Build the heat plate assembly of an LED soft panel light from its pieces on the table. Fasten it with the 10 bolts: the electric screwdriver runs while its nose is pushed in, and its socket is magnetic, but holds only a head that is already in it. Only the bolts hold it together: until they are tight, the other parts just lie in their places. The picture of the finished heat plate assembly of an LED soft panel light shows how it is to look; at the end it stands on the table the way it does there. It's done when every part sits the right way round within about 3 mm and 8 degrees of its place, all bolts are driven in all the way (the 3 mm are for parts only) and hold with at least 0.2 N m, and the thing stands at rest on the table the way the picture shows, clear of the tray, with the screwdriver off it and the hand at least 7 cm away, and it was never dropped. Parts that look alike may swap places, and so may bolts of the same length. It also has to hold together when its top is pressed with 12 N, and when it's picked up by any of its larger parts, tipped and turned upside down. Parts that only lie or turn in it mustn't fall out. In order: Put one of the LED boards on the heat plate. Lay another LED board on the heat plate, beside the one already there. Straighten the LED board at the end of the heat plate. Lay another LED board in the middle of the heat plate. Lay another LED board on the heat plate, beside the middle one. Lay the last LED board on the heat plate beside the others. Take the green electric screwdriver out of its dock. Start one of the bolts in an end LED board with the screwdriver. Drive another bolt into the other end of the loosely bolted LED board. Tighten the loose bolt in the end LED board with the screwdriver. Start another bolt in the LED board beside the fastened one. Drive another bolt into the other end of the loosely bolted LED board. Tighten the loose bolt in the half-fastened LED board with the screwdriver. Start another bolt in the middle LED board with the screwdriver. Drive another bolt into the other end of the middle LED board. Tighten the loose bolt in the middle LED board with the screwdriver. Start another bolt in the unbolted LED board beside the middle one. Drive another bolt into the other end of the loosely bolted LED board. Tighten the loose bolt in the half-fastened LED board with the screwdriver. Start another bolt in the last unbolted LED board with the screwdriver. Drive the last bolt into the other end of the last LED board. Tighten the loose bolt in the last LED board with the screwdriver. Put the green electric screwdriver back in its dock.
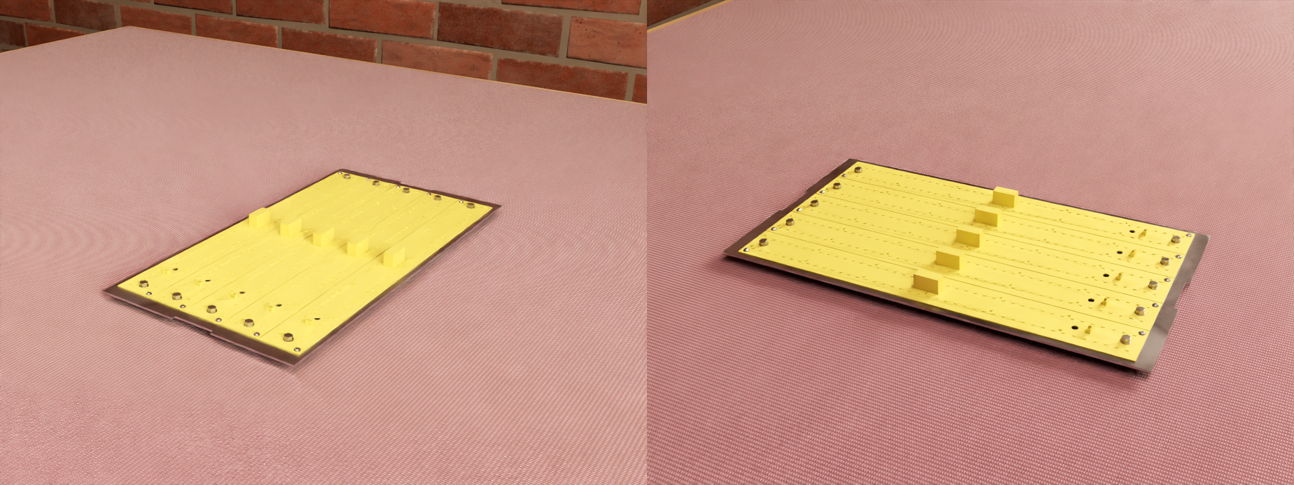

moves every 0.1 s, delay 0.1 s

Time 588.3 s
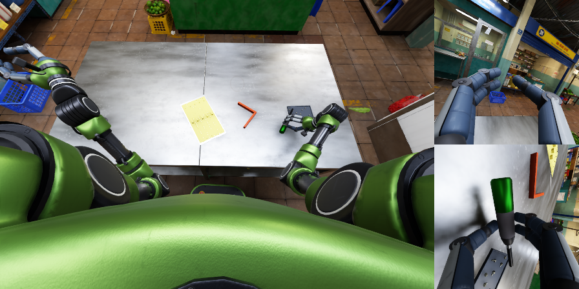C569 R601695355434565538445424534023t500479645i512519646m488519646e577649270 L353580342407478529534472590019t500519645i512482646m488483646e437655259

R515501493497483484500
R515500494497482484500
R516498495496482484500
R516497495495483484500
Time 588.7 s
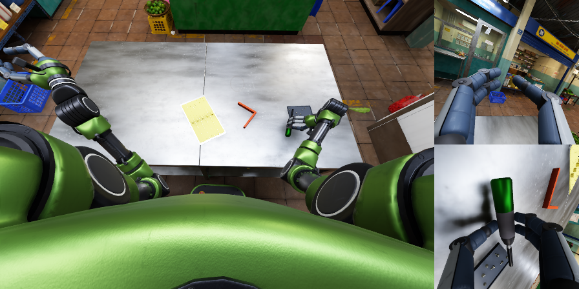C569 R607697352441578522426437522023t500479645i512519646m488519646e577648273 L353580342407478529534472590019t500519645i512482646m488483646e437655259

R516496496495483484500
R515495498494483484500
R515493499494483484500
R515492500493483484500
